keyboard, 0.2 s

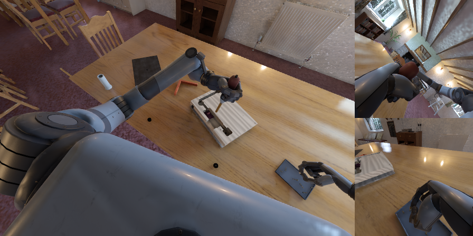R 545 590 34, -61 80 4, 32 20 92, 0, tips 17 39 107, 24 50 109, 6 44 67, -13 42 60. L 193 334 237, 7 -3 -100, -100 2 -7, 0, tips 38 -59 105, 24 -36 71, 6 -35 70, -12 -32 65. Base. Head 21 62. Camera 649, 0 88 47, 100 0 0

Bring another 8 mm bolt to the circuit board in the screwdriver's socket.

R> a29 r7 w16 k1 e6 j11 L> d27 r9 s26
